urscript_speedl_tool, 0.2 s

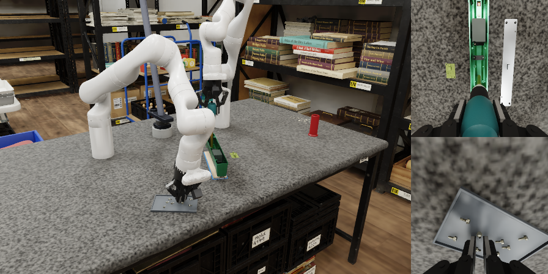R -75 597 969, -17 94 29, -87 0 -49, 10. L 30 415 1346, 0 100 0, -99 0 -14, 37. Camera 628, 0 37 93, 100 -1 0

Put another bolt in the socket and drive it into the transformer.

speedl(in_tool([0.001, 0.000, 0.004, 0.00, 0.00, 0.00]), a=5) # right
rq_move(225) # right
speedl(in_tool([0.000, 0.000, 0.003, 0.00, 0.00, 0.00]), a=5) # left
rq_move(174) # left
